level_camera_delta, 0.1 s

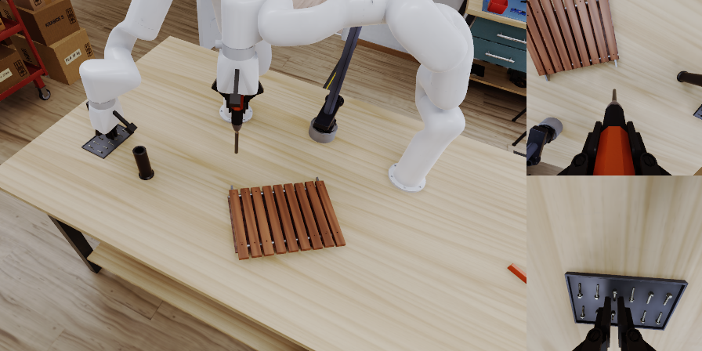R -453 849 838, -13 99 11, -41 4 -91, 8. L -23 590 715, 0 100 0, -100 0 2, 31. Camera 887, 6 78 62, 100 -8 0

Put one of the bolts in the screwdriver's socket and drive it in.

R500504500500500500501 L500499500500500500469
